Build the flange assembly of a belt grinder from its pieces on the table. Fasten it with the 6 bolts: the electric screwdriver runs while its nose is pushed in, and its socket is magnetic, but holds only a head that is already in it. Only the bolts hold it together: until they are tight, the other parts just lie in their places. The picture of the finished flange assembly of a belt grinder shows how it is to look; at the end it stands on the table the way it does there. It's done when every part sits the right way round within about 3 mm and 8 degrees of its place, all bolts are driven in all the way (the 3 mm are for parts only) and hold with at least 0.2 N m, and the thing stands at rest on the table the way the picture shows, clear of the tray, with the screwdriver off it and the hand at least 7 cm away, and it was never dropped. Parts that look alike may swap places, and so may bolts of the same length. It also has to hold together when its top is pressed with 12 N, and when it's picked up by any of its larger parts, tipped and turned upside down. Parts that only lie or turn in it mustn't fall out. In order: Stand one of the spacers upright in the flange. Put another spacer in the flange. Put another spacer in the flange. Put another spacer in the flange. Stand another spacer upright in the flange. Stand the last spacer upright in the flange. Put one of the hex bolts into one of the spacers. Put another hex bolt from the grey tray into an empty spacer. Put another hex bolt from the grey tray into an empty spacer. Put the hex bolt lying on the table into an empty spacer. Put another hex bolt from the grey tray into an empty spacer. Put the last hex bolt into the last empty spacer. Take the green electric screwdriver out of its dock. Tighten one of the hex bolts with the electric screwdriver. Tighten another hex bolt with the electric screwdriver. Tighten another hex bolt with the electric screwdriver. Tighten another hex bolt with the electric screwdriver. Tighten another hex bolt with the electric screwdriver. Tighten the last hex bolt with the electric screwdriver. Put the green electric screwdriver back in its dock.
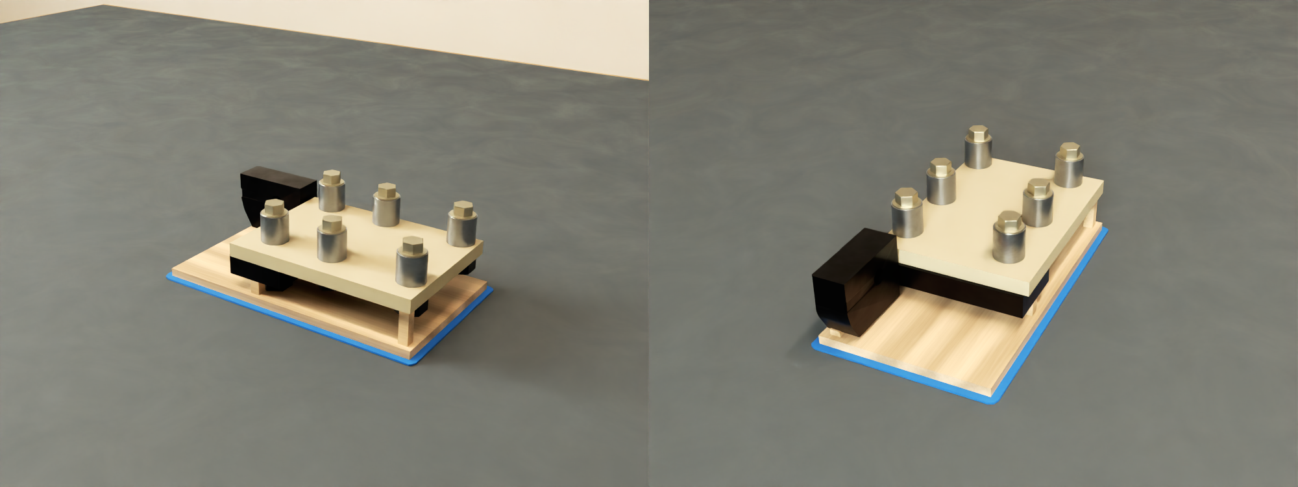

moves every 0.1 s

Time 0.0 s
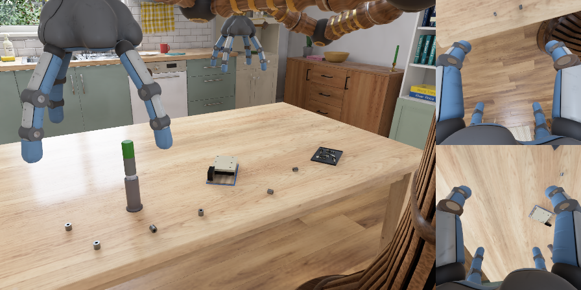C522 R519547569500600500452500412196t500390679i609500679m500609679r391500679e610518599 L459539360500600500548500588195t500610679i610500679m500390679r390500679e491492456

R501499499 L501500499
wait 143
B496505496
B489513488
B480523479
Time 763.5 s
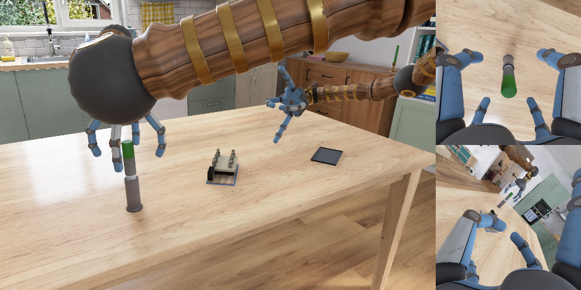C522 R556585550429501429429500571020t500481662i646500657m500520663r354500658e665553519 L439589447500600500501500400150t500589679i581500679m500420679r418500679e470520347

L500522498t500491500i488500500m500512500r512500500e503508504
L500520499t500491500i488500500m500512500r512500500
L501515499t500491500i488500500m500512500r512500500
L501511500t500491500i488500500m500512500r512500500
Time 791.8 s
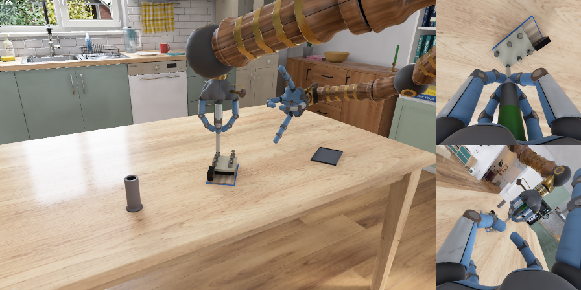C522 R556585550429501429429500571020t500481662i646500657m500520663r354500658e665552519 L500596521499600497501497400018t500519676i518500675m500482676r481500675e498519418

hold
Le522537502
L500505498
L500507497
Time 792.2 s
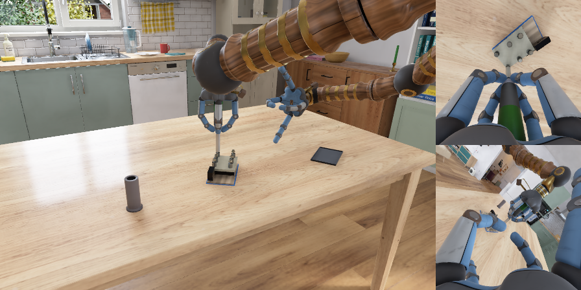C522 R556585550429501429429500571020t500481662i646500657m500520663r354500658e665552519 L500597521499600497501497400018t500520676i518500675m500482675r481500675e502527418

hold
L501505498
L501506498
L501507498
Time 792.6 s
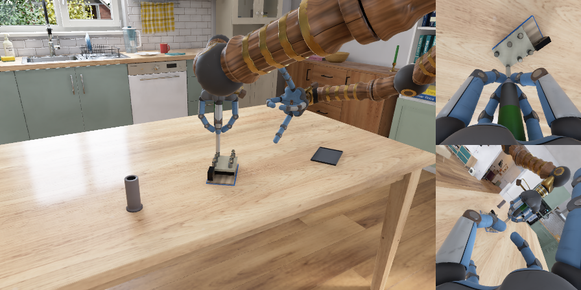C522 R556585550429501429429500571020t500481662i646500657m500520663r354500658e665552519 L500597521499600498501498400018t500520676i518500675m500482675r481500675e503528417

L501507498
L501508498
hold
L501509498
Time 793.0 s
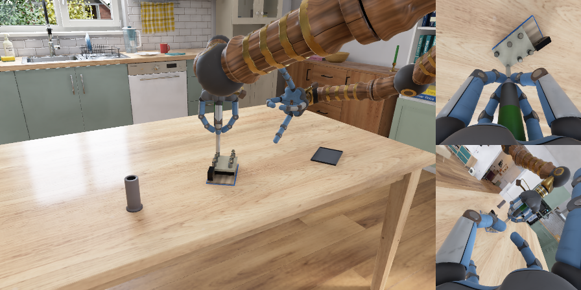C522 R556585550429501429429500571020t500481662i646500657m500520663r354500658e665552519 L500597521499600498501498400018t500520676i518500675m500482675r481500675e503528418

hold
Lt500487492i478500486m500521486r522500486
hold
hold
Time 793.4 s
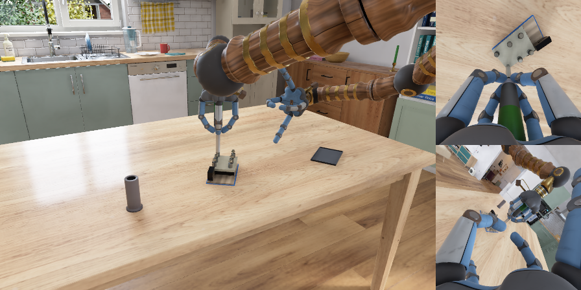C522 R556585550429501429429500571020t500481662i646500657m500520663r354500658e665552519 L500597521499600498501498400018t500520676i518500675m500482675r481500675e503529418

hold
hold
Le516520503
L500508498
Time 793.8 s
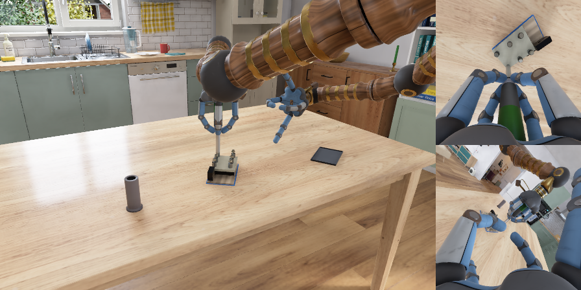C522 R556585550429501429429500571020t500481662i646500657m500520663r354500658e665552519 L500598521499600498501498400018t500520676i518500675m499483675r481501675e505532418

hold
L501508498
hold
L501509498
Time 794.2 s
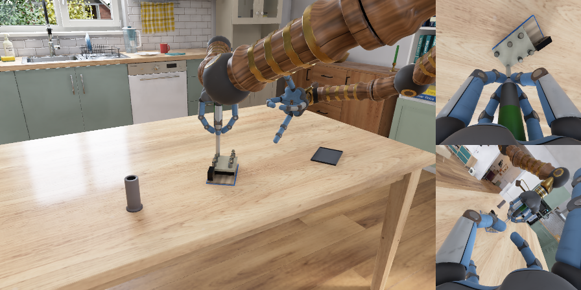C522 R556585550429501429429500571020t500481662i646500657m500520663r354500658e665552519 L500598521499600498501498400018t500520676i518500675m499483675r481501675e506533418

hold
hold
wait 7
Le516517503
hold
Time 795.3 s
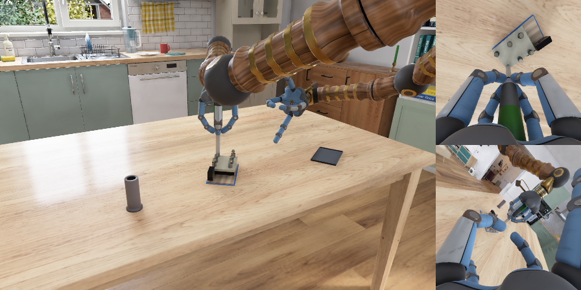C522 R556585550429501429429500571020t500481662i646500657m500520663r354500658e665552519 L500598521500600498501498400018t500520676i518500675m499483675r481501675e508536418

hold
L501508498
L501501498
L501494498
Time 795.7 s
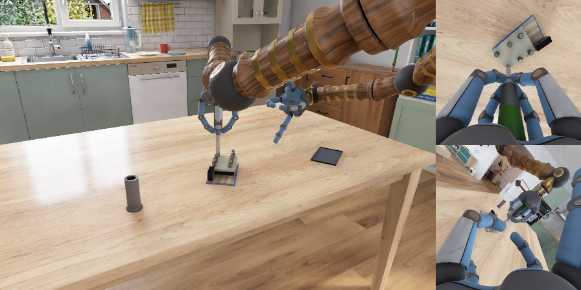C522 R556585550429501429429500571020t500481662i646500657m500520663r354500658e665552519 L500597521499600498501498400018t500520676i518500675m499483675r481501675e509537418

L501488497
L500484496
L499483489
L499488480
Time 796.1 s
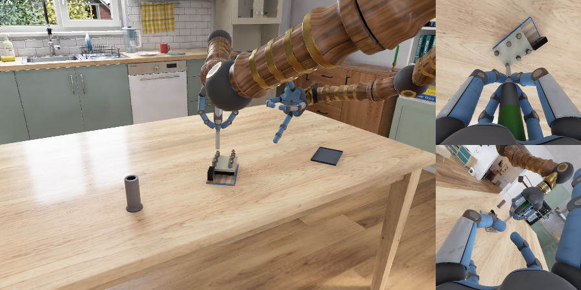C522 R556585551429501429429500571020t500481662i646500657m500520663r354500658e666553519 L500592519499600498501498400018t500520676i518500676m499482675r481501676e507537417

L497495474
L496499473
L497503481
L499505490
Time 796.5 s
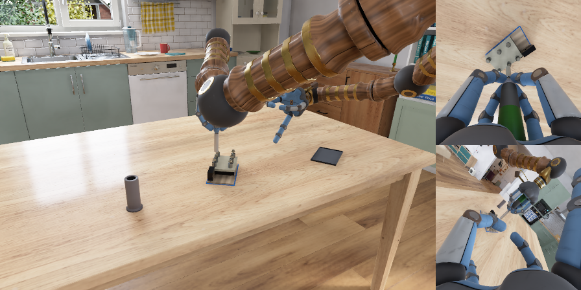C522 R556585550429501429429500571020t500481662i646500657m500520663r354500658e666553519 L499592509499600498501498400018t500520676i518500676m499482675r481501676e504543408

L499503496
hold
hold
hold
hold
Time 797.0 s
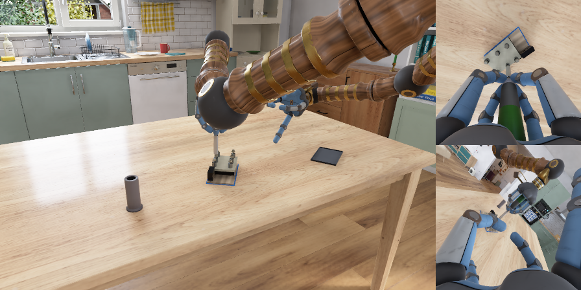C522 R556585550429501429429500571020t500481662i646500657m500520663r354500658e666553519 L499593509499600498501498400018t500520676i518500676m499482675r481501676e504544408

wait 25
Lr522500486
hold
hold
Lm501521486
hold
hold
hold
Lr522499486
hold
hold
hold
hold
hold
hold
hold
hold
hold
hold
hold
L501500499
L501502499
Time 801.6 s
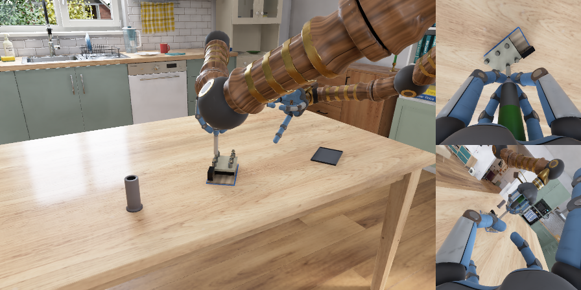C522 R556585550429501429429500571020t500481662i646500657m500520663r354500658e666553519 L499593509499600498501498400018t500520676i518500676m499482675r481501676e504544408

L500504499
L500506498
L500509498
L500508498
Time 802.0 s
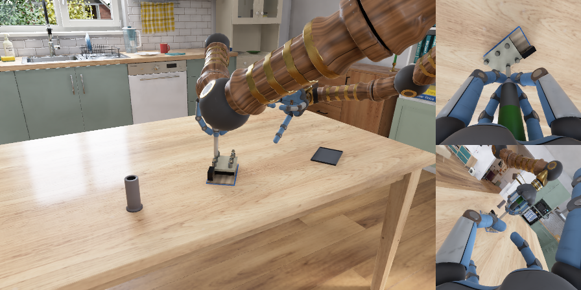C522 R557585550429501429429500571020t500481662i646500657m500520663r354500658e666553519 L499595509499600498501498400018t500520676i518500675m499482675r481501675e505544408

hold
hold
L500505498
hold
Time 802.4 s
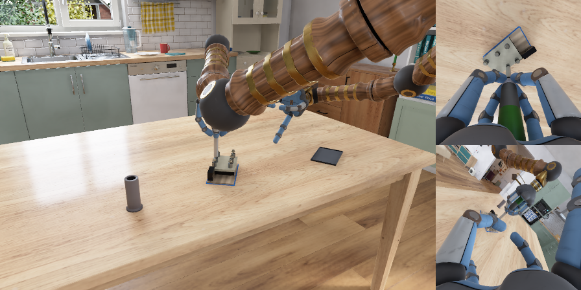C522 R556585550429501429429500571020t500481662i646500657m500520663r354500658e665553519 L499596509499600498501498400018t500520676i518500676m499482675r481501675e505545408

L501505497
L500506497
hold
hold
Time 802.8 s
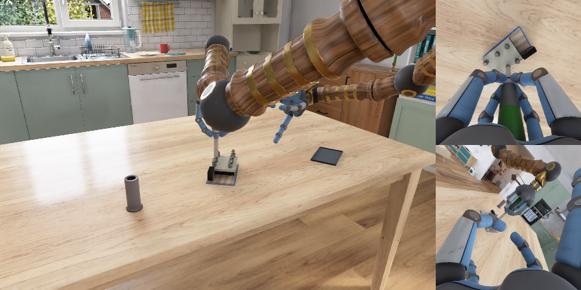C522 R557585550429501429429500571020t500481662i646500657m500520663r354500658e665552519 L499597509499600498501498400018t500520676i518500675m499482675r481501675e505545407

hold
hold
hold
Le519514506
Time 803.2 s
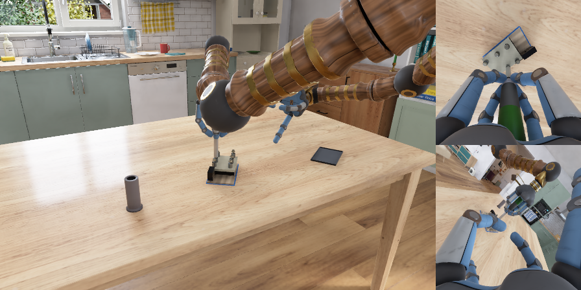C522 R556585550429501429429500571020t500481662i646500657m500520663r354500658e665553519 L498597509499600498501498400018t500520676i518500676m499482675r481501675e505545407

L501505498
L501506498500500500500
Li478501486
L500505497
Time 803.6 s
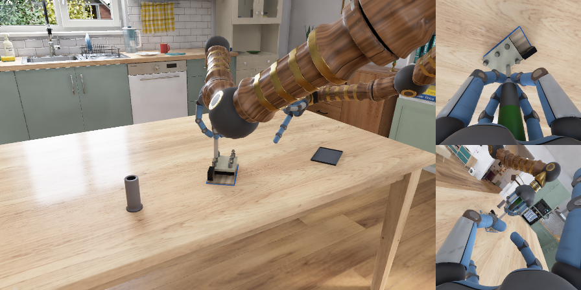C522 R556585550429501429429500571020t500481662i646500657m500520663r354500658e665552519 L499597509499600498500498400018t500520676i518500675m499483675r481501675e510549408

L500507498
L500507498
hold
L500508498
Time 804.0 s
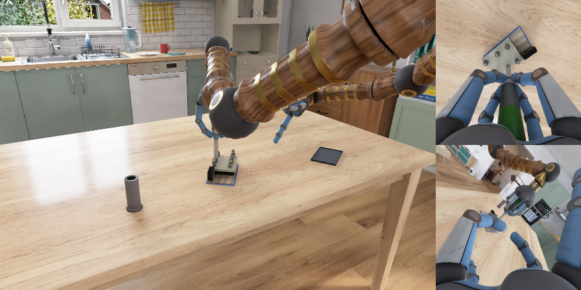C522 R557585550429501429429500571020t500481662i646500657m500520663r354500658e665552519 L499597509499600498500498400018t500520676i518500675m499483675r481501675e510549408

hold
Li478500486
hold
hold
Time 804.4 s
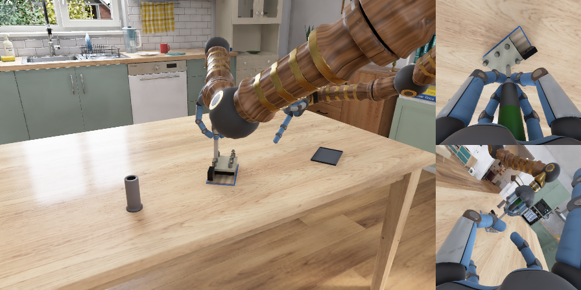C522 R556585550429501429429500571020t500481662i646500657m500520663r354500658e665552519 L499598509499600498500498400018t500520676i518500675m499483675r481501675e510549408

hold
Le510506503
L501507497r522498486
L501508498
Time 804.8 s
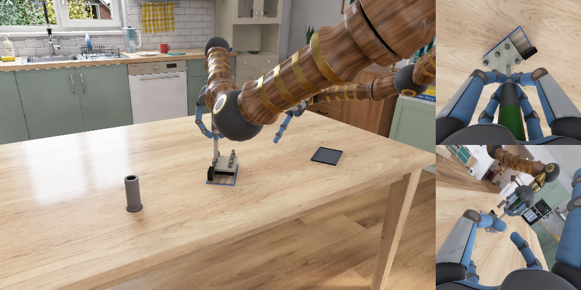C522 R557585550429501429429500571020t500481662i646500657m500520663r354500658e665552519 L499598509500600498501498400018t500520676i518500675m499483675r481501675e512551409

hold
hold
hold
L501509498
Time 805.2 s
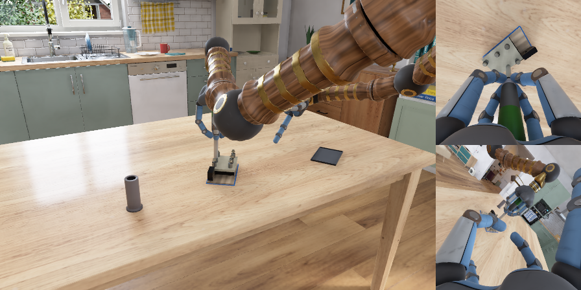C522 R556585550429501429429500571020t500481662i646500657m500520663r354500658e665552519 L499598509499600498500498400018t500520676i518500675m499483675r481502675e512550409

hold
hold
hold
hold
L500508497
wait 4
Le513508504
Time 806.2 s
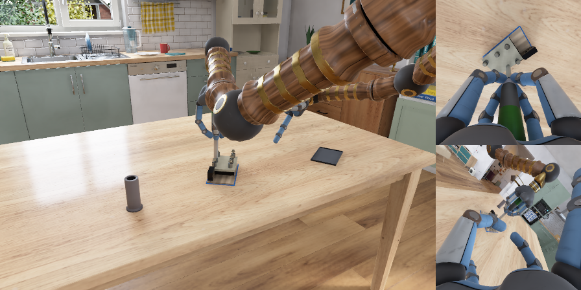C522 R557585550429501429429500571020t500481662i646500657m500520663r354500658e665552519 L499598509499600498500498400018t500520676i518500675m499483675r481501675e512551409

hold
L501509498
L501505498
L500497498
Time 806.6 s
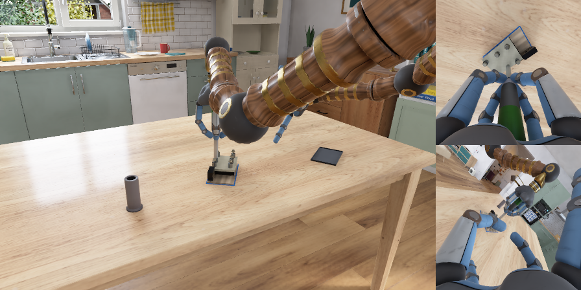C522 R557585550429501429429500571020t500481662i646500657m500520663r354500658e665552519 L499598509500600498500498400018t500520676i518500675m499483675r481501676e515552409

L500490498
L500487498
L500485494
L499485488
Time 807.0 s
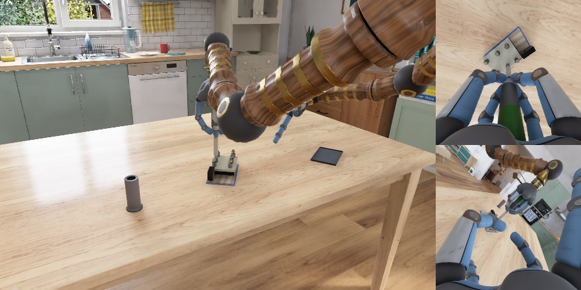C522 R556585551429501429429500571020t500481662i646500657m500520663r354500658e666552519 L499593508499600498500498400018t500520676i518500676m499482675r481501676e514552409

L498490482
L496495479
L496501481
L498505488
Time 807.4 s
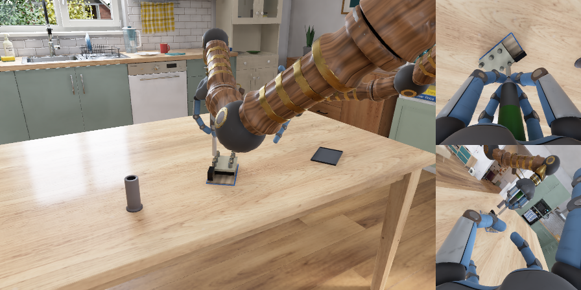C522 R556585550429501429429500571020t500481662i646500657m500520663r354500658e665552519 L497591501499600499500499400018t500520676i518500676m499482675r481501676e513556404

L500504494
hold
L500499499
hold
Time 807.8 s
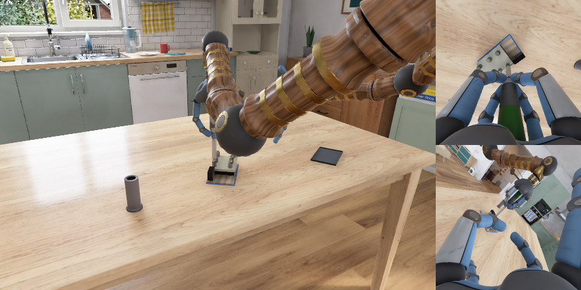C522 R556585550429501429429500571020t500481662i646500657m500520663r354500658e665552519 L497593500499600498500498400018t500520676i518500676m499482675r481501676e513557403

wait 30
Lr522499486
hold
hold
hold
hold
hold
hold
hold
hold
hold
hold
hold
hold
hold
hold
hold
L501500498
L501503498
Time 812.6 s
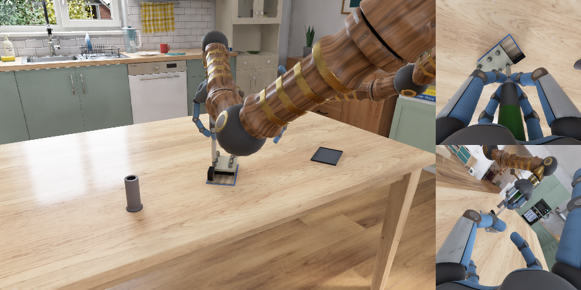C522 R556585550429501429429500571020t500481662i646500657m500520663r354500658e665552519 L497593500500600498500498400018t500520676i518500676m499482675r481501676e513557403

L501506498
L500508498
L500509498
hold
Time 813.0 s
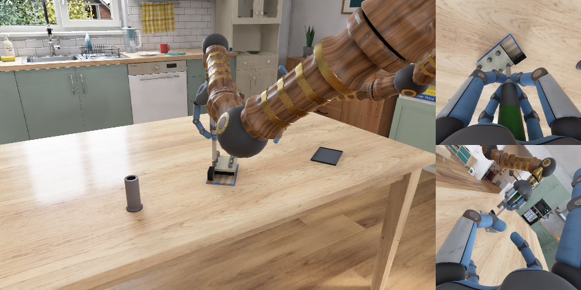C522 R557585550429501429429500571020t500481662i646500657m500520663r354500658e665552519 L497595500499600499500499400018t500520676i518500676m499482675r481501675e514557402

hold
hold
hold
hold
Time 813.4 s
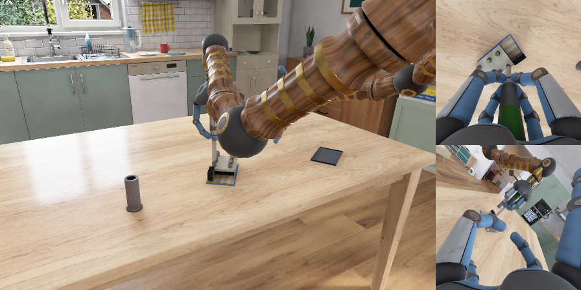C522 R556585550429501429429500571020t500481662i646500657m500520663r354500658e665552519 L497595499499600498501498400018t500520676i518500675m499483675r481502676e514557402

L501506498
L501506497
hold
hold
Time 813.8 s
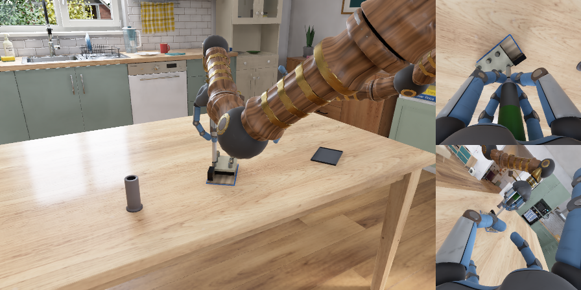C522 R556585550429501429429500571020t500481662i646500657m500520663r354500658e665552519 L497596499499600498500498400018t500520676i518500676m499483675r481501676e514558402

hold
hold
Le512505506
L500503498
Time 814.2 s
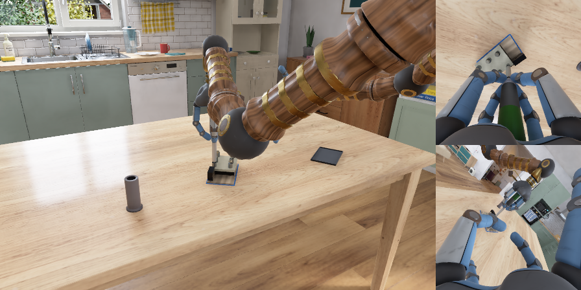C522 R556585550429501429429500571020t500481662i646500657m500520663r354500658e665552519 L497596499500600499500499400018t500520676i518500676m499483675r481502676e516559403

L501505498
hold
L500505498
L500507498
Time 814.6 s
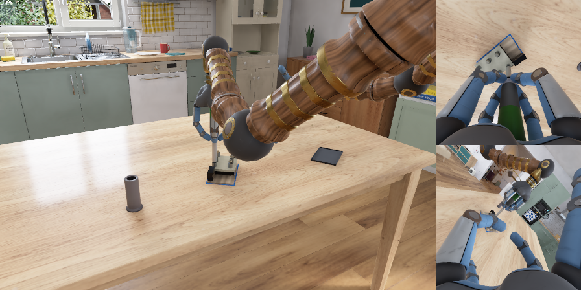C522 R556585550429501429429500571020t500481662i646500657m500520663r354500658e665552519 L497597499499600498501498400018t500520676i518500676m499483675r481502676e517560403

L500507498
L500507498
L500507498
L500508498
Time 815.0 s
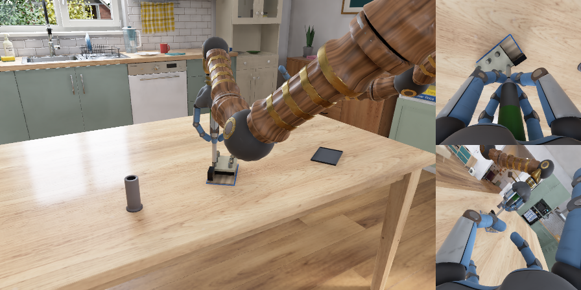C522 R557585550429501429429500571020t500481662i646500657m500520663r354500658e665552519 L497597500499600498501498400018t500520676i518500676m499483675r481502676e517560403

hold
L500508497
L500509497
hold
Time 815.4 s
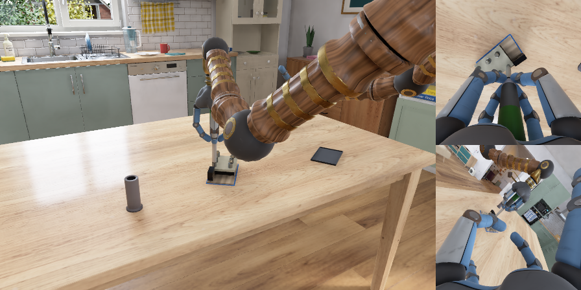C522 R557585550429501429429500571020t500481662i646500657m500520663r354500658e665552519 L497597500499600498501498400017t500520676i518500676m499483675r481502675e517560403

hold
hold
hold
hold
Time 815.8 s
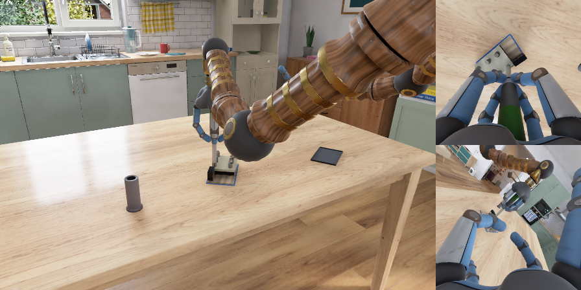C522 R556585550429501429429500571020t500481662i646500657m500520663r354500658e665552519 L497598500500600498501498400018t500520676i518500676m499483675r481502675e517560403

hold
hold
Le513506504
L501508498i478500486
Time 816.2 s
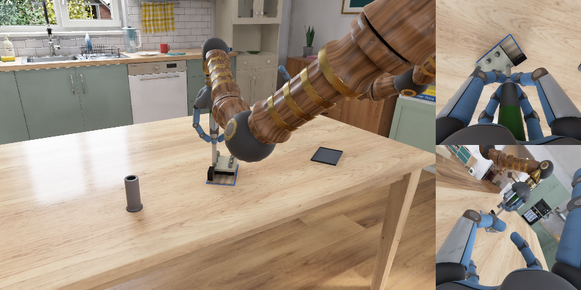C522 R556585550429501429429500571020t500481662i646500657m500520663r354500658e665552519 L497598499500600499501499400018t500520676i518500676m499483675r481502675e519561404

hold
L500504498
L500497498e496497501
L500490498e489492500
